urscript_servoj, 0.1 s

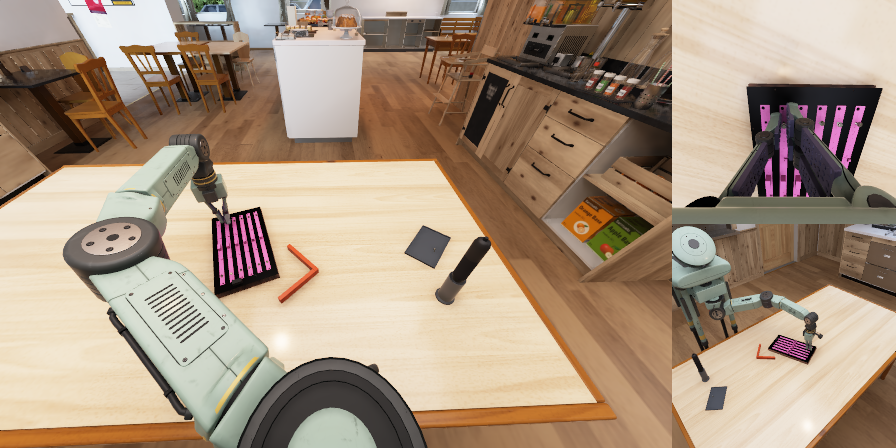R joints -59 99 100 56 77 87 -17, 795 353 43, 1 1 -100, 36 -93 0, 6. Torso joints 586. Base. Head -2 45. Camera 237 -3 558, 71 -2 -71, -4 -100 0
servoj([-1.0371, 1.7330, 1.7389, 0.9785, 1.3480, 1.5141, -0.2906])
rq_move(242)
set_torso([0.586])
set_base([0.000, 0.000, 0.0000])
set_head([-0.0351, 0.7871])

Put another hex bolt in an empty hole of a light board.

servoj([-1.0371, 1.7304, 1.7403, 0.9791, 1.3493, 1.5115, -0.2910])
rq_move(247)
